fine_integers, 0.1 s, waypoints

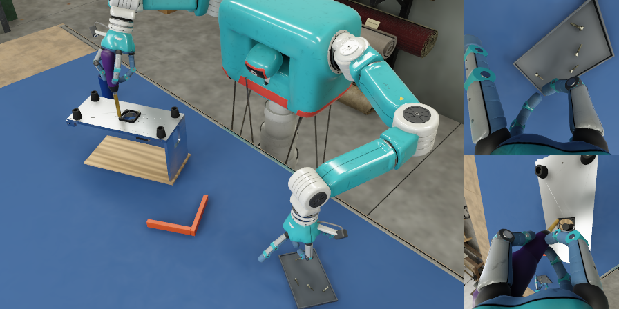R 577 -125 296, 41 12 -90, -81 50 -30, 24, tips 0 -22 121, 16 0 118, 0 15 118, -20 0 120. L 496 468 45, 0 0 -100, 41 91 0, 6, tips 0 10 111, 96 0 108, 0 -10 111, -96 0 108. Base. Camera 1054 800 910, -53 -53 -66, -71 70 1
57684,-12518,29612,-13820,23337,-1547,2356,0,-2163,12052,1630,0,11761,0,1533,11826,-2027,0,12009,49582,46827,4484,6524,30711,9,642,0,984,11122,9635,0,10848,0,-999,11099,-9615,0,10833,0,0,0

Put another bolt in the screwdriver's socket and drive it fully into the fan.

57682,-12662,28920,-13845,23402,-1465,955,-100,415,10364,-266,-1100,10580,-600,40,10988,1264,-1000,9613,49618,46826,4523,6475,30727,-98,658,0,996,11129,9580,0,10856,0,-1031,11072,-9581,0,10881,34,3,-1
